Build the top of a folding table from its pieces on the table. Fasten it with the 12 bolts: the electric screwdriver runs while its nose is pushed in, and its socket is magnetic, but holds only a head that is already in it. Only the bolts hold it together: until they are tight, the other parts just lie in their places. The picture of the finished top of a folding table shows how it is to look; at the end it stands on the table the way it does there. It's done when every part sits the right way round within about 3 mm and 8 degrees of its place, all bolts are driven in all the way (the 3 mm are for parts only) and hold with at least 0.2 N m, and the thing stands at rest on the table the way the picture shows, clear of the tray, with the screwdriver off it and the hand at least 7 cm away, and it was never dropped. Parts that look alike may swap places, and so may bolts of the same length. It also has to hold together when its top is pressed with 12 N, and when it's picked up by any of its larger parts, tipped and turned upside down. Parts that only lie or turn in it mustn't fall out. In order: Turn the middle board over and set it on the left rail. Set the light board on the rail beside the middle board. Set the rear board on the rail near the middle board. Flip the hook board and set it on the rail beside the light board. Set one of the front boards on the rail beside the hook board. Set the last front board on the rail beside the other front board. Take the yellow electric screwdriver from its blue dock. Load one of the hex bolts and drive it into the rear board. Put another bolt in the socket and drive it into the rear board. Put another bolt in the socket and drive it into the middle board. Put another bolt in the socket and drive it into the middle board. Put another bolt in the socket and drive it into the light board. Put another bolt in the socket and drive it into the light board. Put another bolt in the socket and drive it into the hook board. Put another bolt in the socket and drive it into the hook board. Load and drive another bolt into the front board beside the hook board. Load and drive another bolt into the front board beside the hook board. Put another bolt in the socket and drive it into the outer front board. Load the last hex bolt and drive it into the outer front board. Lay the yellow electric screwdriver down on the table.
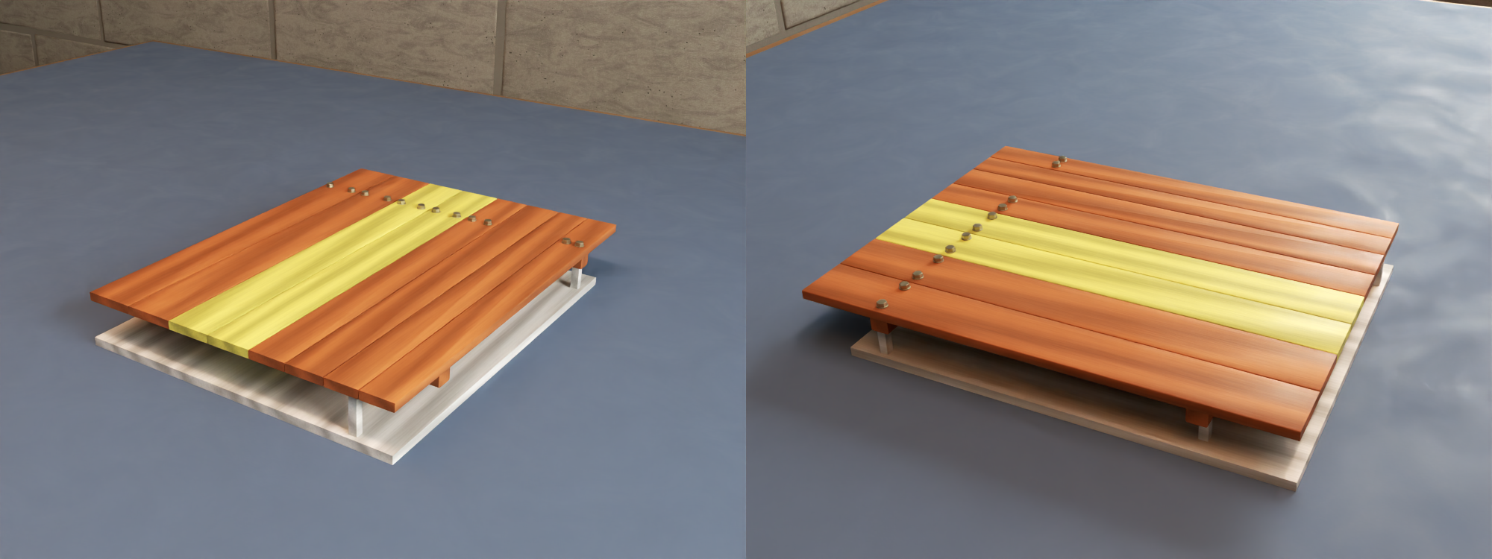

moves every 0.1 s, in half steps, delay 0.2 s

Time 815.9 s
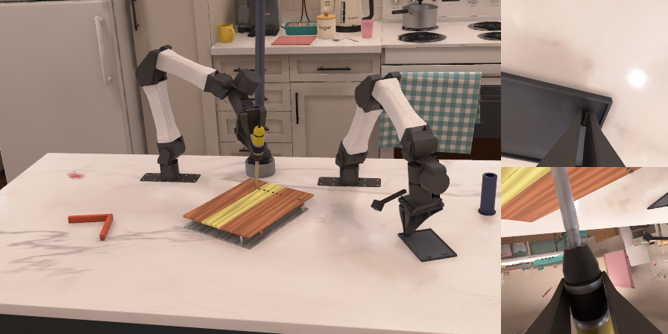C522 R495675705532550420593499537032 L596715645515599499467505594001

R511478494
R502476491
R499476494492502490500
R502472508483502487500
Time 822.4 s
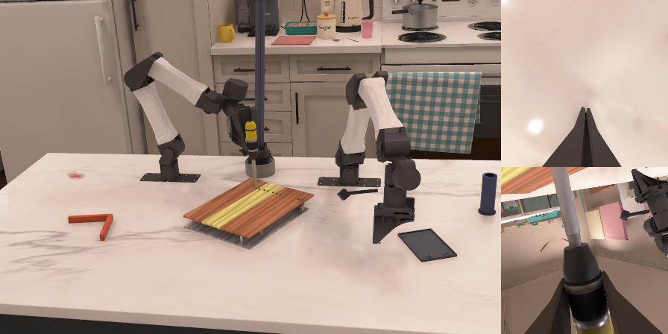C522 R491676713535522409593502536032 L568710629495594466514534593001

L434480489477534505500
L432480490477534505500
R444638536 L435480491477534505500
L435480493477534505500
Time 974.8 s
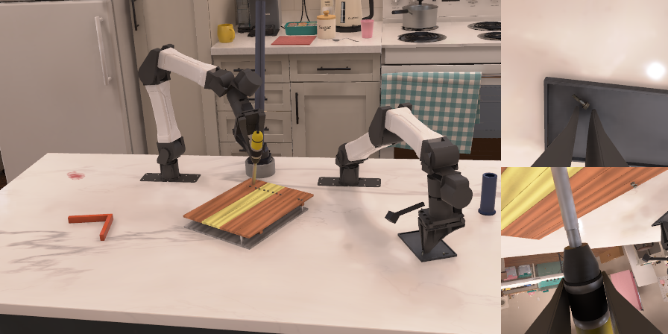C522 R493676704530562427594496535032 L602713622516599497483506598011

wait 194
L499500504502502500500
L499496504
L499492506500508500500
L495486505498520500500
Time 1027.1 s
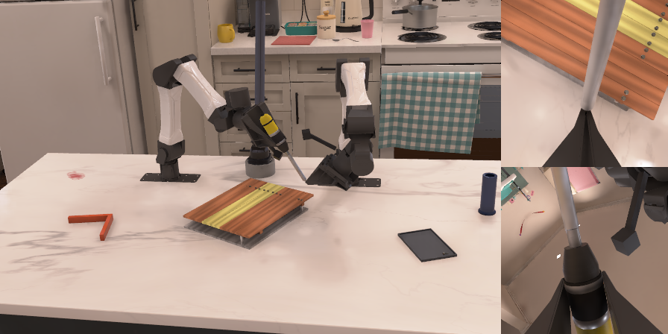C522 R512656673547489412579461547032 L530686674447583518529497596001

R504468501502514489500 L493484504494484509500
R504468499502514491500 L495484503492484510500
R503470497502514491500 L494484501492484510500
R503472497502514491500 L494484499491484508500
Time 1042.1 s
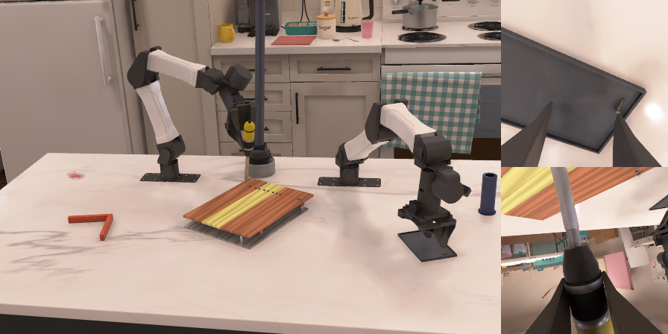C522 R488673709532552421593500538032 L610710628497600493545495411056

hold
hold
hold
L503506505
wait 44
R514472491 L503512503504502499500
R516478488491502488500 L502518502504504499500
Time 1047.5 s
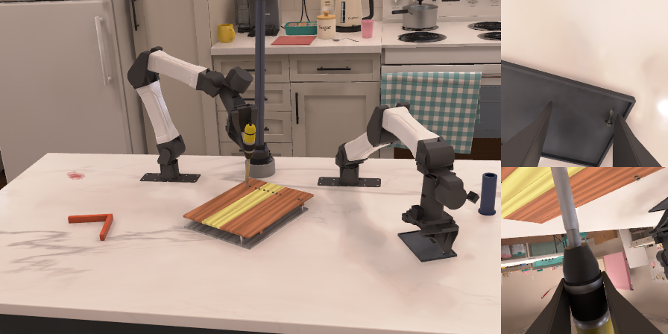C522 R488675710533551421593500538032 L613714626498600494535495406056

R511480494494502491500
R514482497
R510482498
R508484498496502493500
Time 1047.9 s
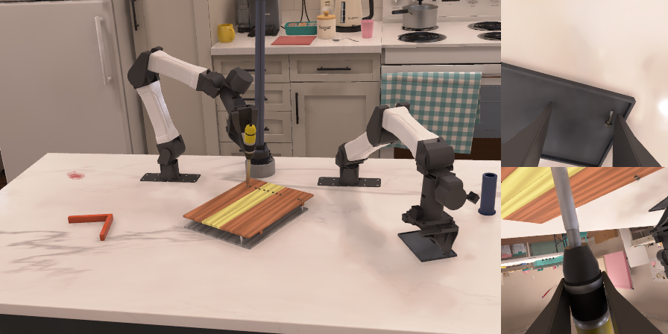C522 R488675710532551420593500537032 L613714626499600494534495406056

R504482499
R500478500496502491500
R502478502
R507480503
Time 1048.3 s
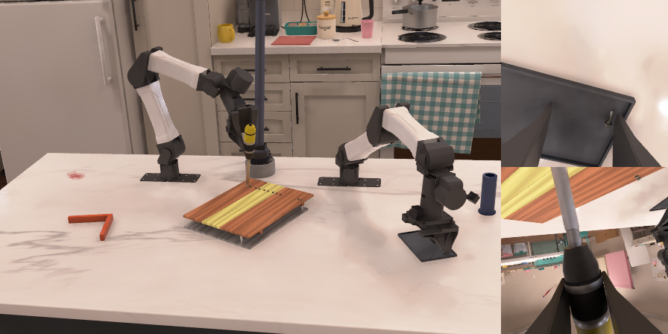C522 R488675710532551420593500537032 L613714626499600494534495406056

R508478500
hold
hold
hold
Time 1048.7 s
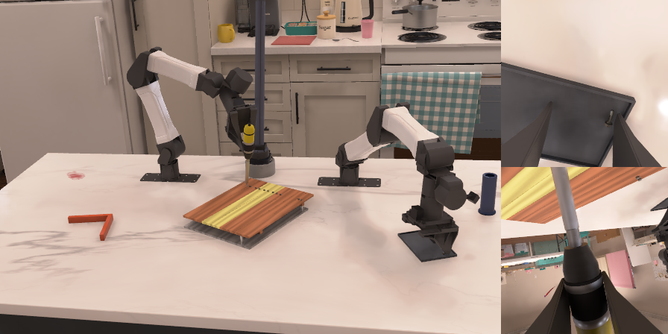C522 R487675710531551420593499536032 L613713626499600494534495406056

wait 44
L502518500502502502494
R510478498 L500520500
R516480497496502493500 L498520502502504502492
R515480495
R513478495 L498520511507502503494
R509476494
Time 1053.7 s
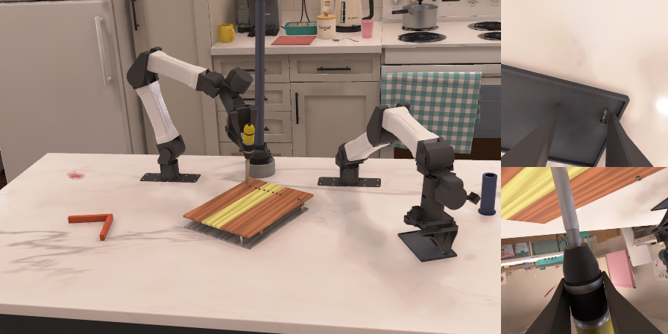C522 R488675710531551420593500536032 L613713625499600492534493406044

R505476493 L496518509507500503494
R502472502489500488500
R502470512480500484500 L501514506503500503495
R498470521472502483500 L499514506
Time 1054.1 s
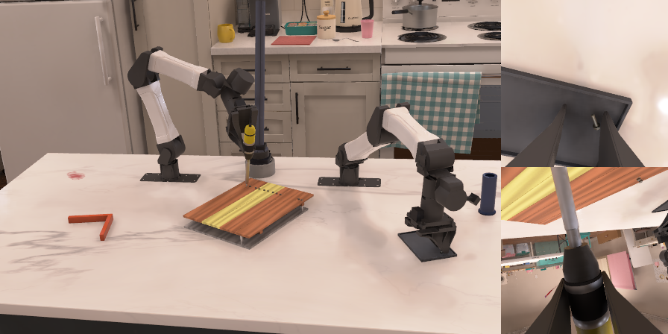C522 R488675710530551420594500535032 L613714626499600494533494406032

R497470525468502482500 L495514507504500501496
R496472528466500483500 L496514511
R494474528468500482500 L501516512504500501497
R495474524472502483500 L495516513
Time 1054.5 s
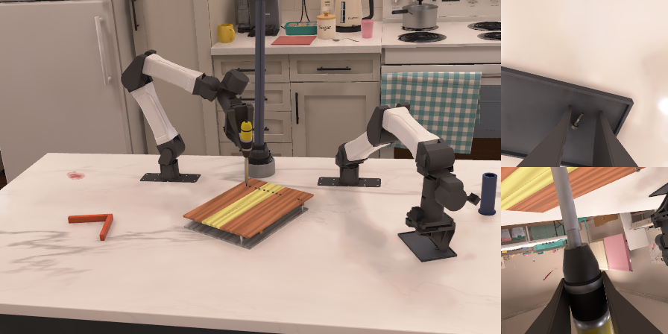C522 R486675714533539414593500536032 L613714626499600493533494406023

R497476515 L497514517505500503500
R501478506490502490500 L498514521
hold
L496516521
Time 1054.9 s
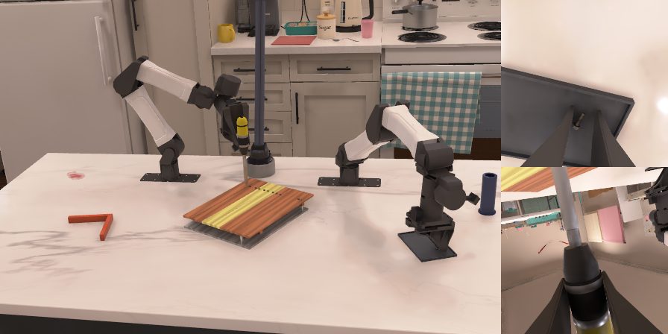C522 R485674719535524410593501537032 L613714626499600493533493406020

L496516521509500502504
L494514520
L496514521509498504500
L498508521
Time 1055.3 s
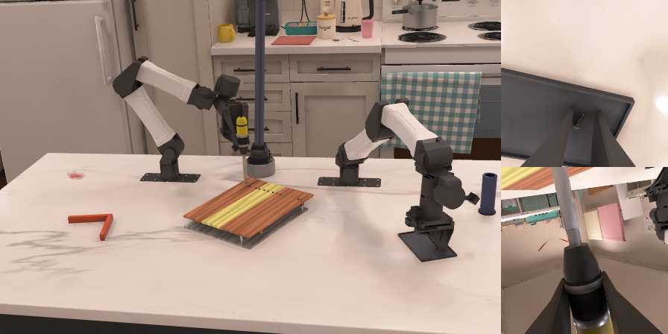C522 R484674720535522409593501536032 L613714626500600491532491406023

L494500520
L494494520509498502500
L498490519
L500488510502496502500
hold
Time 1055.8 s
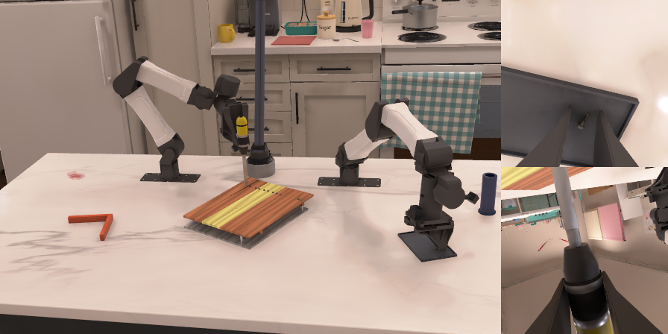C522 R484674720535522409593501536032 L612714628499600494532494406024

hold
L502492500498500498487
hold
hold
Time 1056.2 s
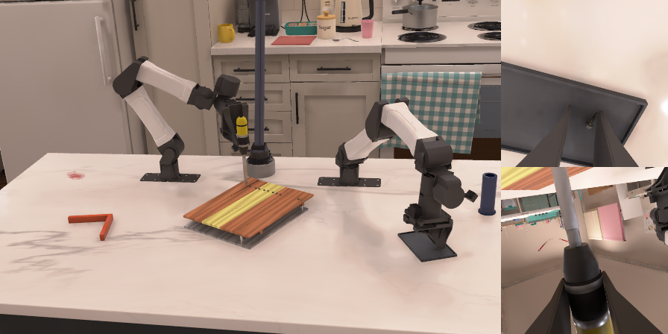C522 R484674720535522409593501536032 L612713629498600495534496406024

L502494502500498500500
hold
hold
hold
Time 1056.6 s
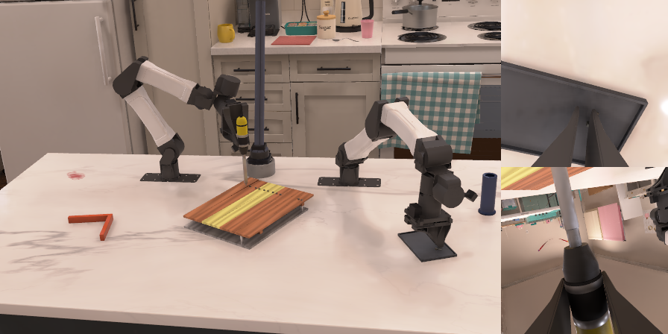C522 R484674720535522409593501536032 L612713629498600495534496406011

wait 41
R504480499 L500498498
R504488499496500493500 L499502494
R502496500497500497500 L502508491498498500500
R500512500499500504500 L500514490
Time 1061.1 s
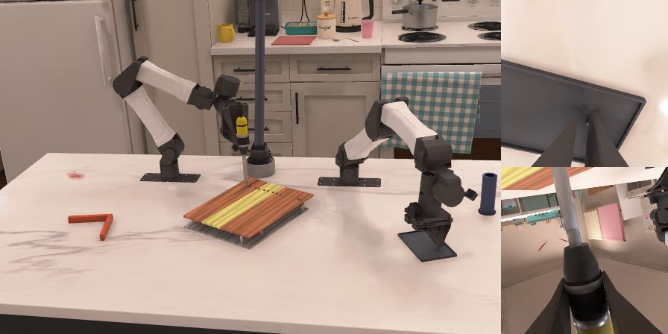C522 R484674720535522409593501536032 L612713629498600495534496406011

R496524501502500510500 L494516491500498502500
R494528501502500512500 L497512495
hold
hold
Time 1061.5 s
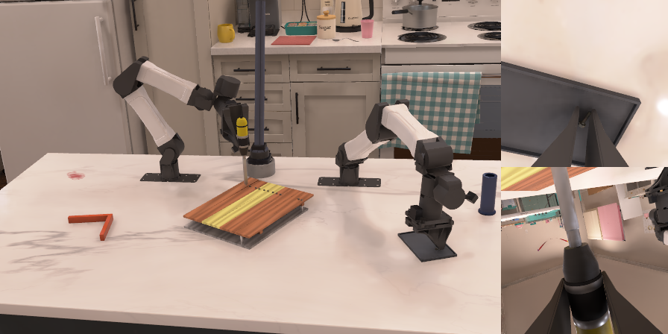C522 R484675719535522409593502536032 L612714627498600494535495406011

L498506498
hold
hold
hold
hold
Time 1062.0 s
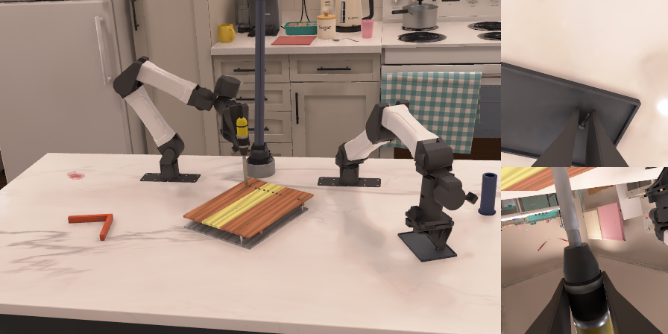C522 R484675719535522409593502536032 L612714627498600494535495407011

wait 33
L498504498500500502489
R495526503504498509500
hold
R497526507 L496506499500500500500
hold
hold
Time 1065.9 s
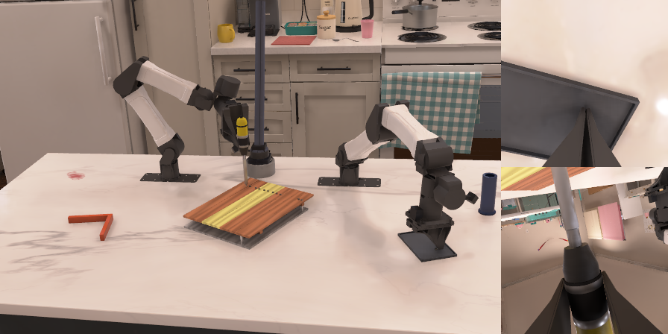C522 R484675719535522409593501536032 L612714627498600493535494407001

R495524505504498509500
hold
hold
hold
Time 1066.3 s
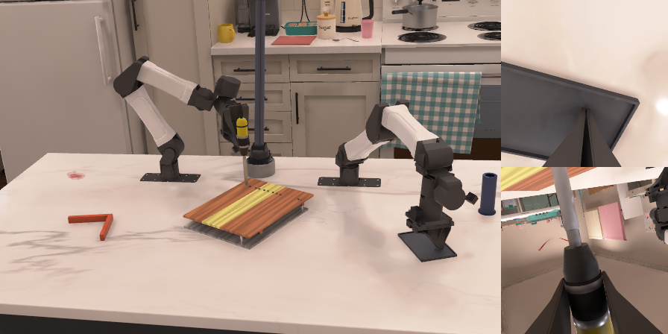C522 R485675720535522409593501536032 L612714627498600493535494407001

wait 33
R493532506505496513500 L496502501
R490550508508496521500 L496496501
R483568514511494530500 L487488499498498502500
R471582516514492538500 L470478492494496509500
